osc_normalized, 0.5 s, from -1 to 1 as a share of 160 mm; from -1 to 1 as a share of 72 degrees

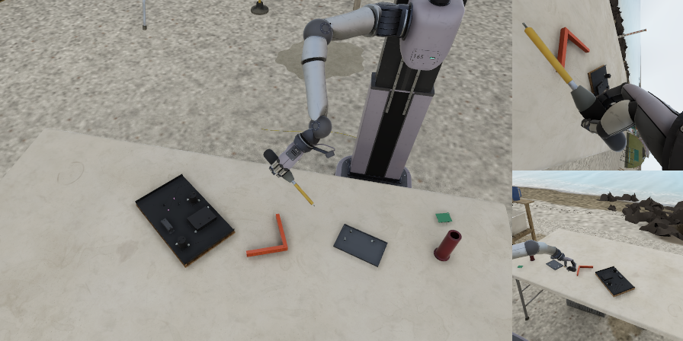R 551 -415 140, -22 -39 -89, 88 -47 -2, 25, tips 14 19 104, 18 57 105, 3 57 105, -11 58 101. Base. Camera 1401 -297 1125, -64 -15 -76, -22 98 -1

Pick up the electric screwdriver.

[-0.003, 0.012, 0.141, -0.428, 0.161, 0.192, 0.74, 0.000, 0.000, 0.000, 0.000, 0.000, 0.000, 0.000, 0.000, 0.000, 0.000, 0.000, 0.000, 0.000, 0.000, 0.000]
